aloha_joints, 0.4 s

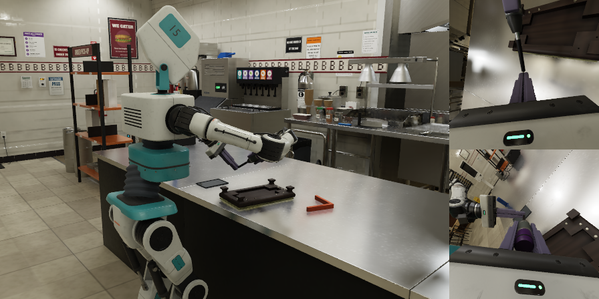R joints 64 53 -70 91 -50 59 -15, 489 -95 184, 0 87 -50, 55 -42 -72, 33. L joints 79 38 -99 123 -145 63 21, 484 36 116, 57 -33 -75, -82 -29 -50, 2. Torso joints 346. Base. Camera -669 -1424 588, 58 79 -20, 80 -60 0
[1.378, 0.659, -1.724, 2.146, -2.523, 1.096, 0.359, 0.01, 1.109, 0.928, -1.225, 1.596, -0.880, 1.025, -0.257, 0.26, 0.346, 0.000, 0.000, 0.000]

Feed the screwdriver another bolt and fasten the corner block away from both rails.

[1.378, 0.659, -1.724, 2.147, -2.524, 1.096, 0.359, 0.00, 1.150, 0.938, -1.289, 1.600, -0.842, 0.997, 0.158, 0.00, 0.346, 0.000, 0.000, 0.000]
